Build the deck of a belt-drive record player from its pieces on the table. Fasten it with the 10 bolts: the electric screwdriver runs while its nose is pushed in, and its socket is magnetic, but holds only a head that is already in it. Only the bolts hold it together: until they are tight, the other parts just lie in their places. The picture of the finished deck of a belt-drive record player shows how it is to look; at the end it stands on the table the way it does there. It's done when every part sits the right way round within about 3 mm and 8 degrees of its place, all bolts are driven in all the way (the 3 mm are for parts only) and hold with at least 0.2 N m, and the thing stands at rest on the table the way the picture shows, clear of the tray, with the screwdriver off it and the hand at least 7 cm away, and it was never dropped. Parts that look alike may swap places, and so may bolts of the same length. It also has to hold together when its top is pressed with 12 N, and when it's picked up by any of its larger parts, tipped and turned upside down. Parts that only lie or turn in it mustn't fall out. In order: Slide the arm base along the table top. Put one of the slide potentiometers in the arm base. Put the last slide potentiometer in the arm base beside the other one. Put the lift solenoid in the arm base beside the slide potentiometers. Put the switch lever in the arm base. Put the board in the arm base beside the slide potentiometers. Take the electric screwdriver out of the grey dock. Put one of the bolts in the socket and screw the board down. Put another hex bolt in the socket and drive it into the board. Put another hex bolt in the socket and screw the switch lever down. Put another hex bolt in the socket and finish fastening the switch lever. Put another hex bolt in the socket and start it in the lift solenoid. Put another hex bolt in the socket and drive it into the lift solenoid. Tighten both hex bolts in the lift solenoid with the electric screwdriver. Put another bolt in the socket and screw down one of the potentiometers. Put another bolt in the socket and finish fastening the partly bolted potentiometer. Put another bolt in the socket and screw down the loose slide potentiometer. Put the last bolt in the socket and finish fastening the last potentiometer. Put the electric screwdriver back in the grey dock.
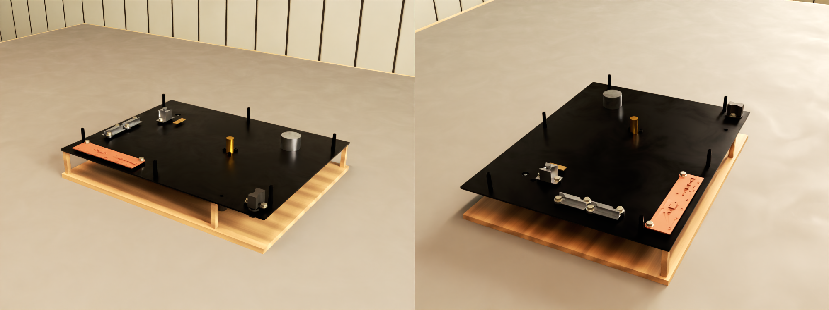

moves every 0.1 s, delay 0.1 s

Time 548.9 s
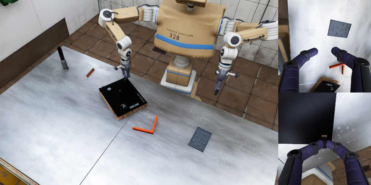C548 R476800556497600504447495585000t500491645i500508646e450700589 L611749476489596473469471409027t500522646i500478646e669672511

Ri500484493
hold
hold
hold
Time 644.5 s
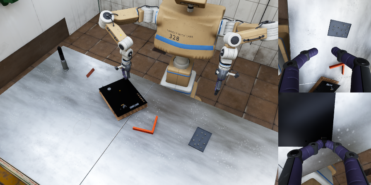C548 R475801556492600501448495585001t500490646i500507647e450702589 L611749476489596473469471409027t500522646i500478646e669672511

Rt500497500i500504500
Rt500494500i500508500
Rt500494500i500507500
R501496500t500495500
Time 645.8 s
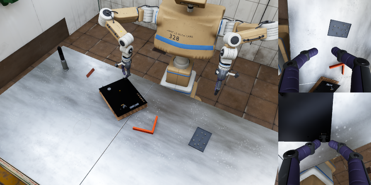C548 R475795556492600502448495585015t500484646i500516647e450699590 L611749476489596473469471409027t500522646i500478646e669672511

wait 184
R501498500
R500495500
R500492501
R500491501
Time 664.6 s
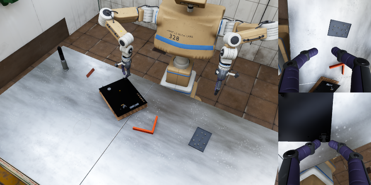C548 R475794556492600501448495585015t500484646i500516647e450698590 L611749476489596473469471409027t500522646i500478646e669672511

R500493501
hold
hold
hold
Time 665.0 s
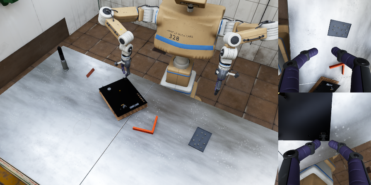C548 R475792556492600502448495585015t500484646i500516647e450697591 L611749476489596473469471409027t500522646i500478646e669672511

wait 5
B500498499
B499491497
R500498501 B497481493
R498499502 B494470489
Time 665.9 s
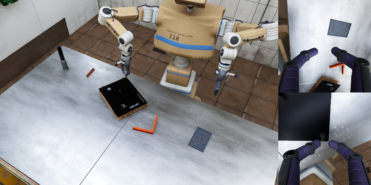C548 R473792558492600502449494586015t500484646i500516647e446697594 L609749477489596474469471409027t500522646i500478646e664672512

B493460486
B492451483
B490445481
B489441479
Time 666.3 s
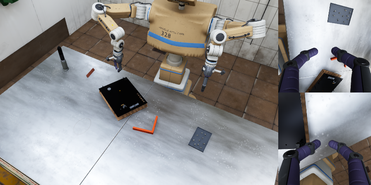C548 R455792572492600502453495588015t500484646i500516647e428697612 L586749486488596474464471411027t500522646i500478646e642672519

B489438478
B489437478
B488438478
B489442479
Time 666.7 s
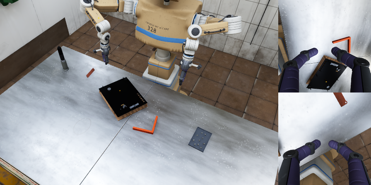C548 R433792591493600502458495590015t500484646i500516647e412697629 L560749498487596475460471413027t500522646i500478646e621672526

B490447481
B492454484
B494464487
B496474491
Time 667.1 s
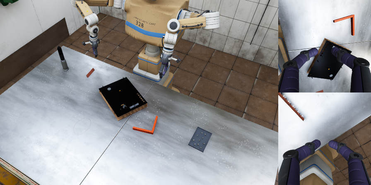C548 R411792614493600503463495593015t500484646i500516647e392697654 L532749513485596475454471416027t500522646i500478646e594672538

B497485495
B499493497
B502490496
B504480493
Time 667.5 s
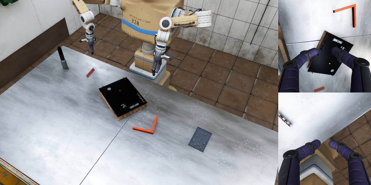C548 R407792619493600503465495593015t500484646i500516647e387697658 L526749516485596476453471417027t500522646i500478646e588672540

B505469489
B506458486
B507448482
B508441479
